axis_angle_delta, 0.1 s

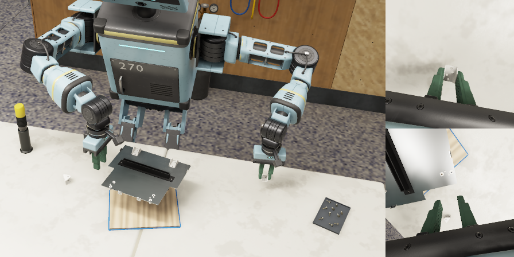R 549 -39 205, 0 0 -100, 98 -21 0, 30. L 330 509 70, 1 0 -100, 10 -100 0, 22. Base. Camera 1717 380 1291, -79 -9 -60, -16 98 7

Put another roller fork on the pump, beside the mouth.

right position: 0.0 -3.4 0.5; rotation: -0.44 0.90 0.01 0.3
left position: 2.2 -3.3 2.0; rotation: 0.01 0.32 -0.95 1.6; gripper: 1.4
base: 0.0 0.0 0.0
